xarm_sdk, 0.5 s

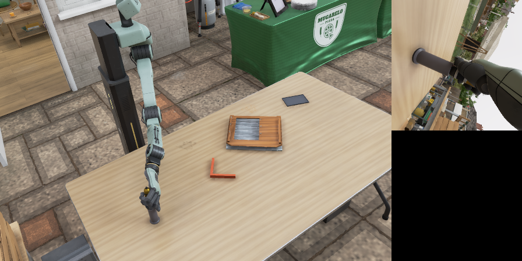R -316 -813 137, -92 -24 -31, 25 -97 -1, 0, tips 69 119 94, 29 78 116, 7 66 105, -16 61 95. Base. Camera -448 -1860 1331, 31 71 -63, 88 -47 -10
arm.set_servo_cartesian([-315.9, -812.8, 137.2, -178.5, 72.1, 16.0])
arm.set_gripper_position(0)
arm.move_thumb(69.0, 118.6, 93.7)
arm.move_index(29.4, 78.1, 115.6)
arm.move_middle(6.5, 65.9, 105.2)
arm.move_ring(-16.0, 60.8, 94.7)
base.move(0.0, 0.0, 0.0)

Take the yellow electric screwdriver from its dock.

arm.set_servo_cartesian([-315.4, -815.3, 146.9, -178.0, 71.8, 16.9])
arm.set_gripper_position(4)
arm.move_thumb(67.3, 119.7, 93.1)
arm.move_index(29.5, 74.1, 113.3)
arm.move_middle(6.6, 63.2, 101.7)
arm.move_ring(-16.0, 59.5, 92.3)
base.move(0.1, 0.0, 0.0)
